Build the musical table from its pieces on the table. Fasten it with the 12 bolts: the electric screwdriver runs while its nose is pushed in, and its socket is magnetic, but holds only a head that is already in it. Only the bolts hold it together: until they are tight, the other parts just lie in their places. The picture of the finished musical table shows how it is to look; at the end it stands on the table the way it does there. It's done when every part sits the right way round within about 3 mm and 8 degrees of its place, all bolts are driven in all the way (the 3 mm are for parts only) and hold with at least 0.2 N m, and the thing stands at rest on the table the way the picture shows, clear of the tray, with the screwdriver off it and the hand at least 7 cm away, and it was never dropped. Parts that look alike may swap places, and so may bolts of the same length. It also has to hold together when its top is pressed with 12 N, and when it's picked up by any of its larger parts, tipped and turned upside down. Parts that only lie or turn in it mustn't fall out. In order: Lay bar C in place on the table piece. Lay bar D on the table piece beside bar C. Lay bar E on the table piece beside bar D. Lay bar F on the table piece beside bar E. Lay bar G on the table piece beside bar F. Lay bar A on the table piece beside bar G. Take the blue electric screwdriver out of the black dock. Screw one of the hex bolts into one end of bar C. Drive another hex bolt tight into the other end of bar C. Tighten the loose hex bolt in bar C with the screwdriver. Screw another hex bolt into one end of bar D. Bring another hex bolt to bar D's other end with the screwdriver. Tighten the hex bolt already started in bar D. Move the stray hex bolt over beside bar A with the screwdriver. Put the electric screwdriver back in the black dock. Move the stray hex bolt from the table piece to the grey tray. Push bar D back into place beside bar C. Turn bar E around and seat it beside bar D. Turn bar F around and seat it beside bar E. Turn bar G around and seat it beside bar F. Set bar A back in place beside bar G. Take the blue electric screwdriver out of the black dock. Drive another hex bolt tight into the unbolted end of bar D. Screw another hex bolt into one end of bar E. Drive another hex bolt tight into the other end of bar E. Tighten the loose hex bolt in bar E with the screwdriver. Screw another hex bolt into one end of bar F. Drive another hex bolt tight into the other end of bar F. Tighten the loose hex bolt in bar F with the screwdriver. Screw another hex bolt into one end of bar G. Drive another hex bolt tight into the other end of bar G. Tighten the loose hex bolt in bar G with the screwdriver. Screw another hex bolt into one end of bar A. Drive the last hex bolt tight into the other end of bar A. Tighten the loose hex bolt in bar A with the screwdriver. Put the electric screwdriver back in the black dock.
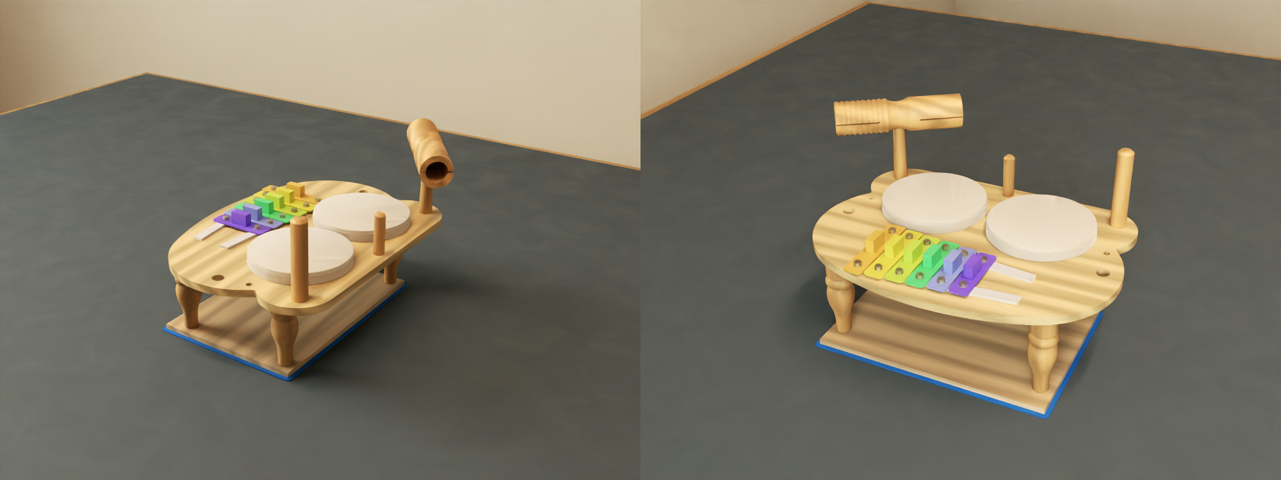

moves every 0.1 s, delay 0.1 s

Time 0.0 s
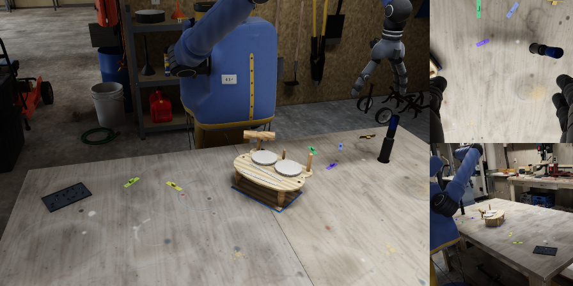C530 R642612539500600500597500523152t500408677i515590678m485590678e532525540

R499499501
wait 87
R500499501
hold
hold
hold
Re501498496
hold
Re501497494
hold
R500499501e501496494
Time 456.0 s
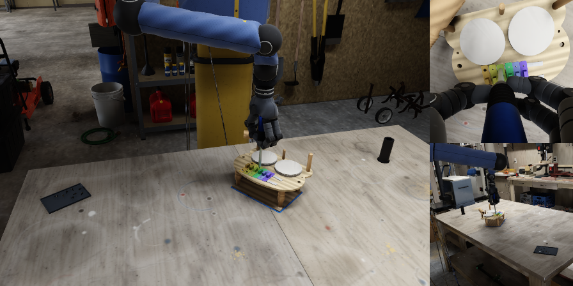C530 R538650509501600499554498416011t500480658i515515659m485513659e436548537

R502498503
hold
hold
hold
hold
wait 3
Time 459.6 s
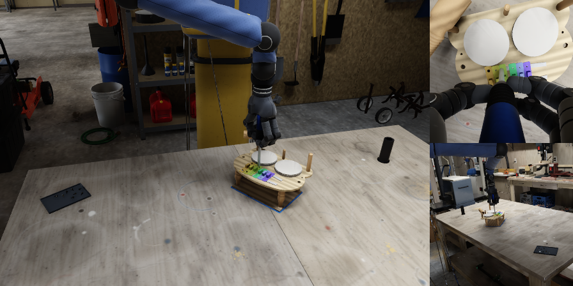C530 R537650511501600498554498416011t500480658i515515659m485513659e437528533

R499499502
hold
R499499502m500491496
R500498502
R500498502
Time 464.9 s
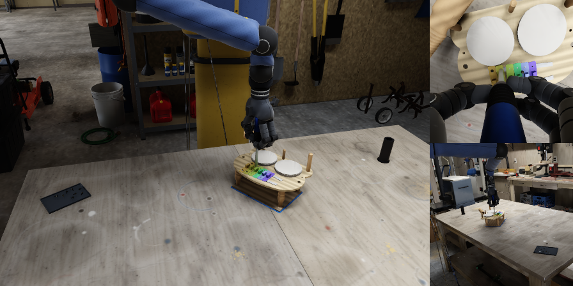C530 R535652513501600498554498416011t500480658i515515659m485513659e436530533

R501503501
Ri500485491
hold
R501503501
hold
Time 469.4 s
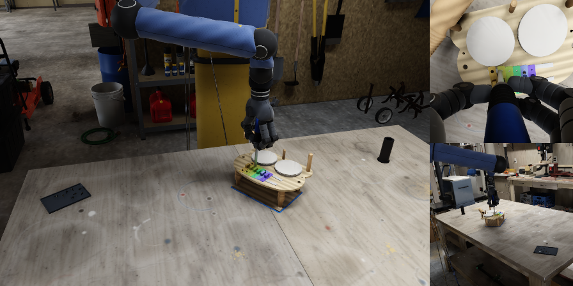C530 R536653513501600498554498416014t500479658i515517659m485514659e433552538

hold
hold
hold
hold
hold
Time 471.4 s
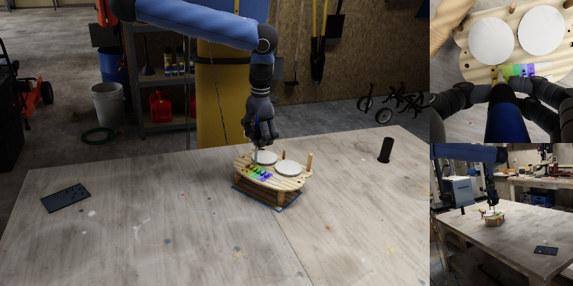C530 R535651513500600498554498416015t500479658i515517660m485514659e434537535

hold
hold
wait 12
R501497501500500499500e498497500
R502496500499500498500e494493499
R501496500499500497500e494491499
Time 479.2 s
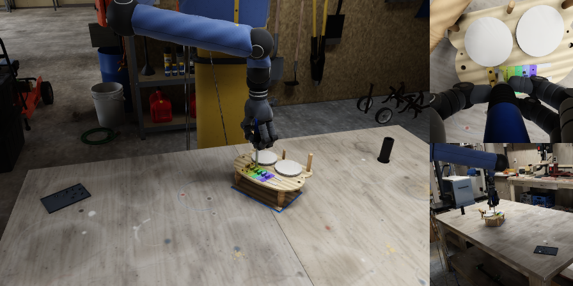C530 R535653512504600497554496416014t500479658i515517660m485514659e430549538

hold
hold
hold
hold
R501503502
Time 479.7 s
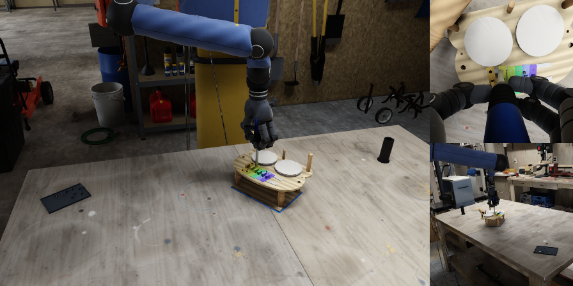C530 R535653512504600497554496416014t500479658i515517660m485514659e430549538

hold
hold
hold
R501504502
hold
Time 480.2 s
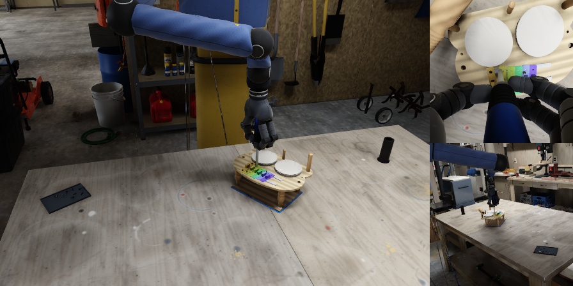C530 R536653513504600497554496416014t500479658i515518660m485514659e430549538

hold
hold
hold
hold
Re501526508
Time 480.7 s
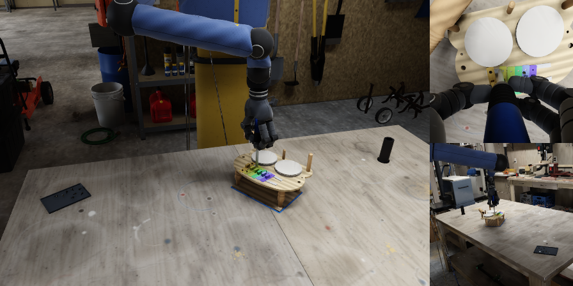C530 R536653513504600497554496416014t500479658i515518660m485513659e430549538

hold
R500502502
R501500501e501493497
R501499502e502488496
R501499501m500489494e502488496
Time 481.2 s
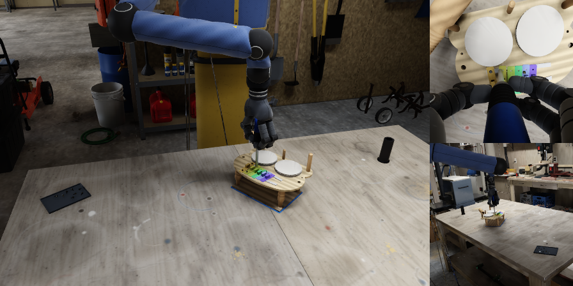C530 R536653513504600497554496416014t500479658i515518660m485513659e430553539

hold
hold
hold
hold
hold
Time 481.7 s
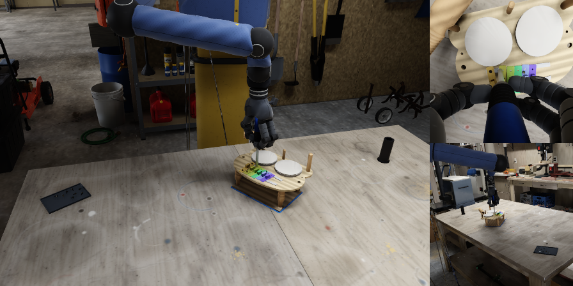C530 R536652512504600497554496416014t500479658i515518660m485513659e430550538

hold
hold
hold
R501500501e501495498
R501499502e501490497
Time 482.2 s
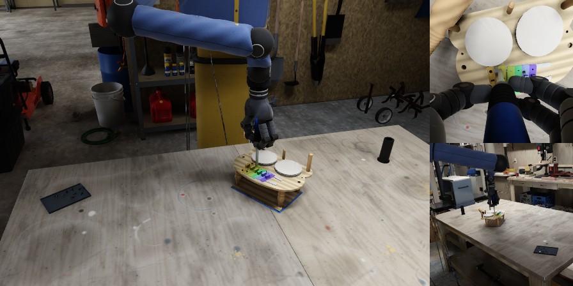C530 R536652512504600498554496416014t500479658i515518660m485513659e430550538

Re502489497
Re502490497
hold
R501500501
hold
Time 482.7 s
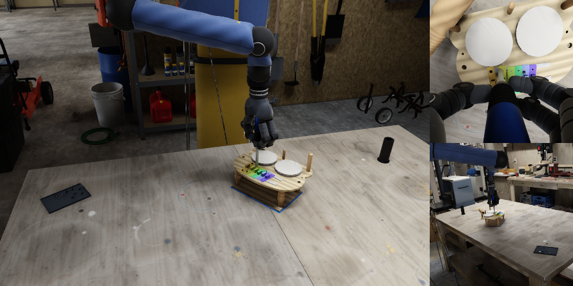C530 R536652513503600497554496416014t500479658i515518660m485513659e430544537

hold
hold
hold
hold
R501501501t500515492i500486493m500491495
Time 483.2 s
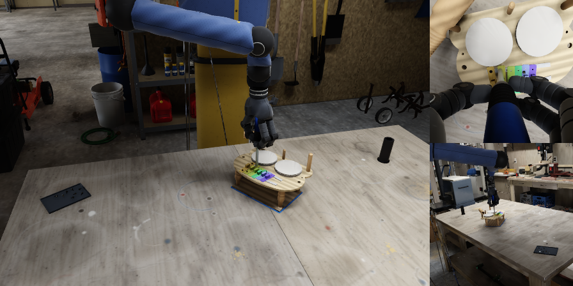C530 R536652513503600498554496416014t500479658i515518660m485513659e430544537

Rt500506497i500494497m500496498
Rt500499500i500500501m500501500
Rt500498500i500501500m500502500
Rt500497500i500502500m500503500
Rt500496500i500504500m500504500
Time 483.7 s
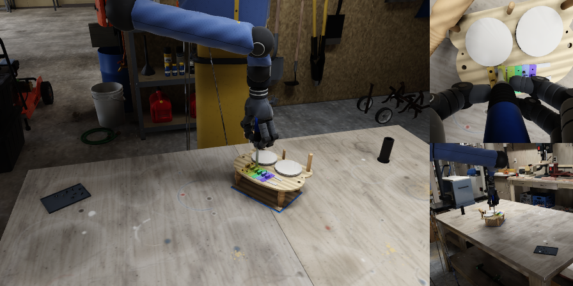C530 R536652513504600497554496416018t500477658i515519661m485514659e430544537

Rm500504500
Rt500499500
Rt500501500m500502500
Ri500500499m500504500
Ri500500499
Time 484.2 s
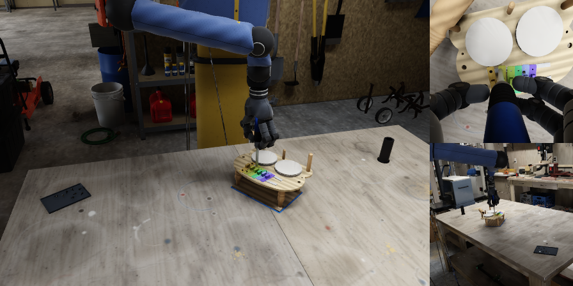C530 R536652513504600497554496416025t500474658i515523661m485519659e430544537

R502500501500500499500t500501500m500503500e500497499
R503500502501500498500m500502501e498493499
R502500503502500498500m500501501e497493499
R503500503502500497500e496494499
hold
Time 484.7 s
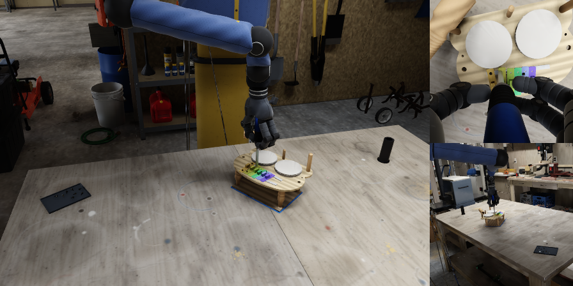C530 R536652513506600499554496416025t500475658i515523660m485523660e430542536

hold
R501501502
hold
hold
Rt500503500i500497500m500497500
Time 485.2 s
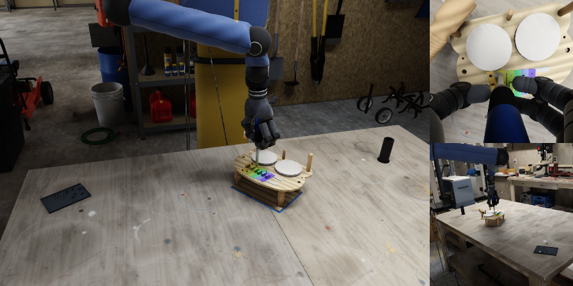C530 R537652513508600500554496416025t500475658i515523660m485523660e429541536

Rt500500501i500495500m500495500
Ri500495500m500495500
Rt500499500i500495500m500500499
Ri500495500m500501500
Ri500495500
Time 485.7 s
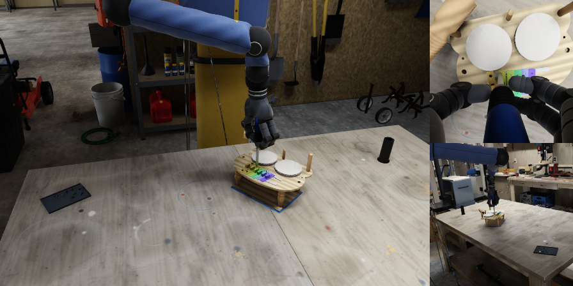C530 R537652513508600500554496416021t500475659i515517660m485520660e429541536

Rt500503499i500498499m500497499
Rt500510496i500494496m500491497
Rt500517492i500489493m500486494
Rt500518490i500486492m500486493
Rt500518490i500486492m500485493
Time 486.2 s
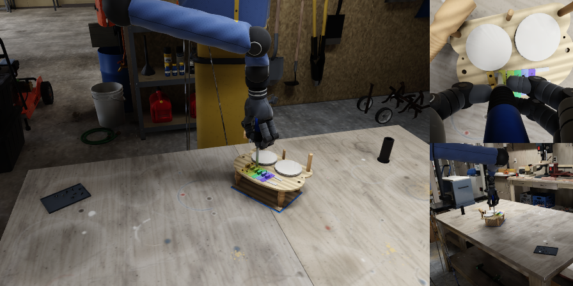C530 R537652513508600500554496416016t500478658i515515660m485518660e429541536

Ri500486493
hold
hold
hold
hold
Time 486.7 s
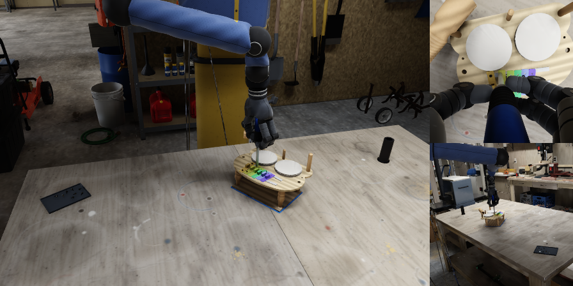C530 R537652513508600500554496416015t500479658i515514659m485518660e429541536

hold
hold
hold
hold
hold
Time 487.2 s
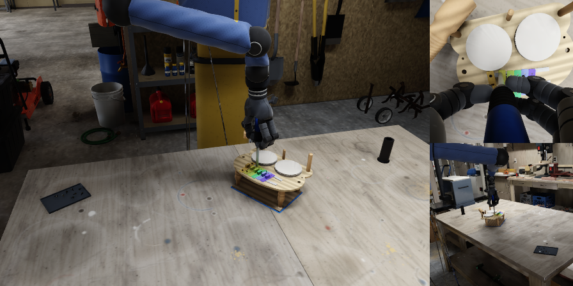C530 R537652513508600500554496416015t500479658i515514660m485518660e429541536

R500501502e500496499
R499501503e500490498
R499499503e500489498
R500498502e501490498
R500498502
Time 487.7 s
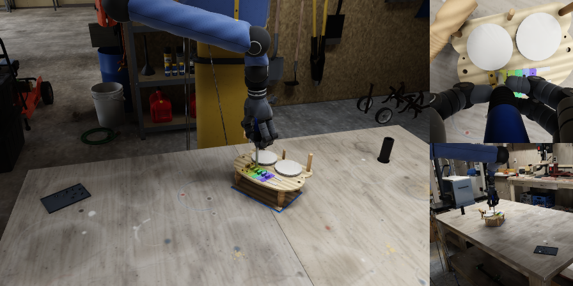C530 R536652514508600500554496416015t500479658i515514660m485518660e429537535

R500497502
R501496501
R501495501
R502494501m500485492
R502494501
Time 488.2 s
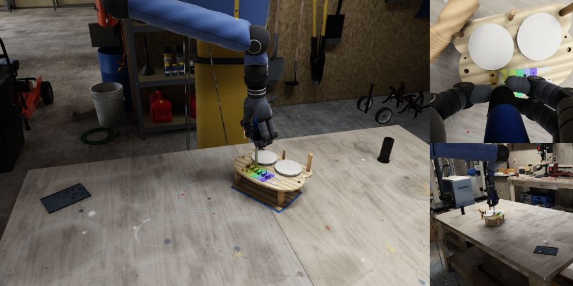C530 R536651514508600500554496416015t500479658i515514660m485518660e429535535

hold
R501497501
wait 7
Ri500487493
hold
hold
hold
hold
hold
hold
R501498500e502497499
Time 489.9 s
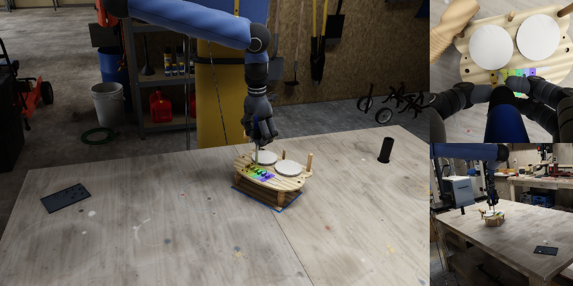C530 R536650514508600500554496416015t500479658i515514660m485518660e429534535

R501497499500500501500e507491497
R502497499500500502500e510488496
R502499500m500484492e508489497
R501499501e504491498
R499499501
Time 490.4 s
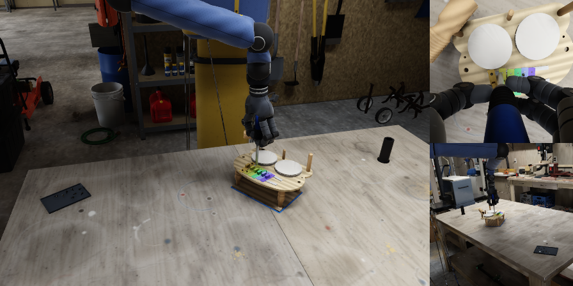C530 R536650513506600500554497416015t500479658i515514660m485518660e432530534

hold
hold
hold
hold
hold
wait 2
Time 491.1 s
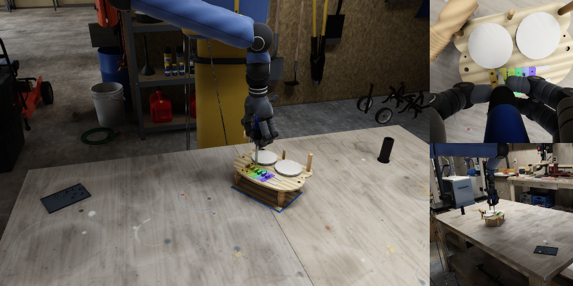C530 R536650513506600500554497416015t500479658i515514660m485518660e432528533

hold
Ri500487494
hold
hold
Rt500518489
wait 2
R501500501
R502502501
R502503501
R501503502
R501503502
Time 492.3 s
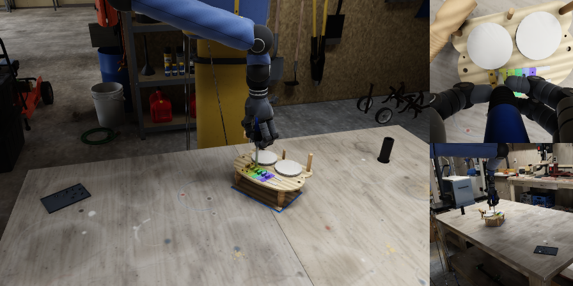C530 R536652513506600500554497416015t500479658i515514660m485518660e432529533

R501503502
R500504502
hold
R501502501
R501502501
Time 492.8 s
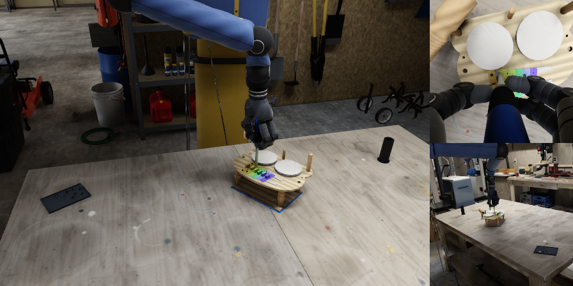C530 R536652513506600500554497416015t500479658i515514660m485518660e432530534

R501503502
R500503502
R500503502
hold
hold
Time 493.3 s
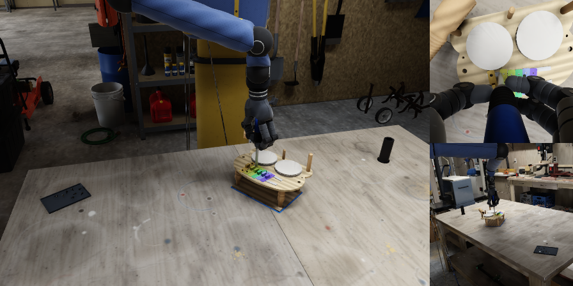C530 R536653513506600500554497416015t500479658i515514660m485518660e432530534

hold
R500503502
hold
R500503502
hold
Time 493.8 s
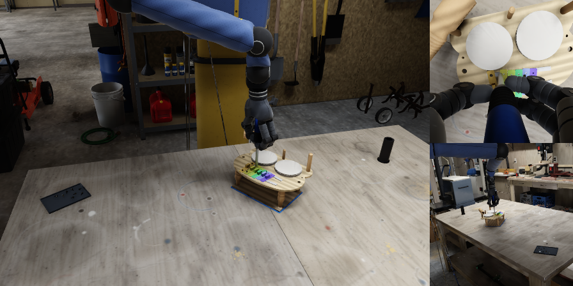C530 R536653513506600500554497416015t500479658i515514660m485518660e432530534

hold
hold
hold
hold
hold
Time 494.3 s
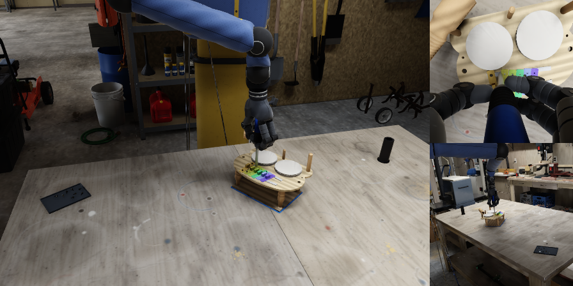C530 R536653513506600500554497416014t500479658i515513660m485518660e432531534

Ri500488494
R501504502
hold
hold
hold
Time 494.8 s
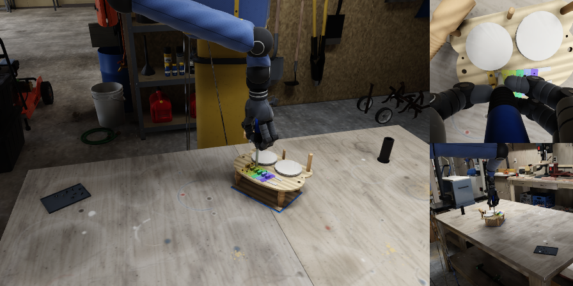C530 R537653513506600500554497416014t500479658i515513660m485518660e432531534

hold
hold
hold
R500503502
hold
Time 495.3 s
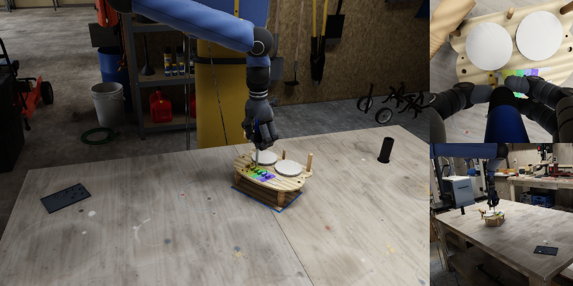C530 R537653513506600500554496416014t500479658i515513660m485518660e432531534

hold
hold
hold
hold
R500504502m500484491
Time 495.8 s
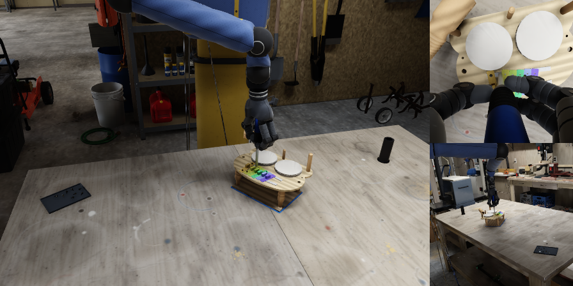C530 R537653513506600500554497416014t500479658i515513660m485518660e432531534

Rt500517490
R500503502i500489494
hold
hold
hold
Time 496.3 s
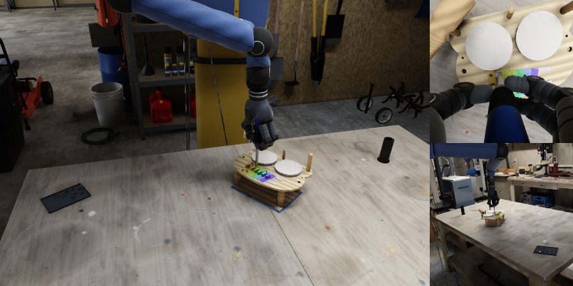C530 R537653513506600500554496416014t500479658i515513660m485518660e432531534

hold
hold
Re490552512
hold
R498505502
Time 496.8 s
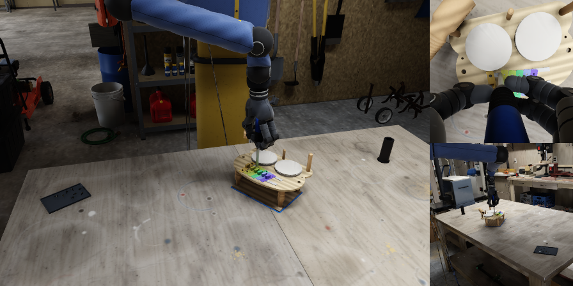C530 R537653514506600500554497416014t500479658i515513660m485518659e431537535

Ri500488492m500485493
hold
hold
hold
hold
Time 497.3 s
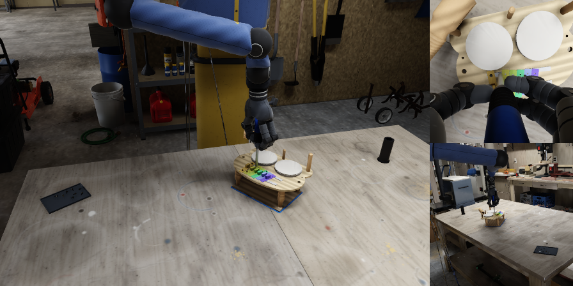C530 R537653513506600500554496416014t500479658i515513659m485518660e430543536

hold
Ri500488493
hold
hold
Re499521505
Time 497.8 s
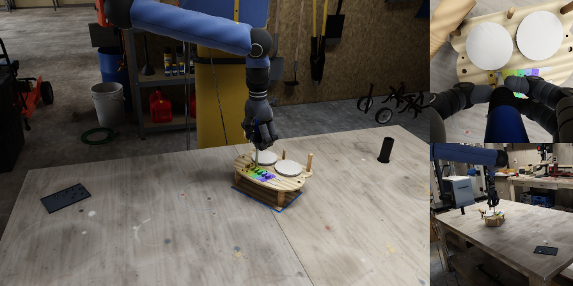C530 R536653513506600500554496416014t500479658i515513659m485518660e430543536

R500502502
R499501503e500500500
R499499502e501488497
R499498503e500488497
R500498503e500489497
